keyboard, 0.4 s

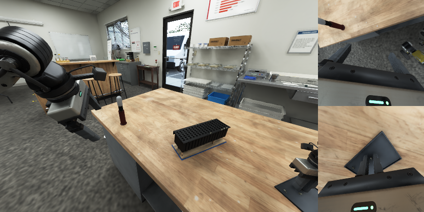R 550 464 224, -1 100 -4, 97 0 -23, 14. L -198 190 275, 11 91 41, 31 36 -88, 108. Base. Camera 479, 0 45 89, 100 0 0

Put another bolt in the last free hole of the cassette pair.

R> d2 f1 w6 e1 x2
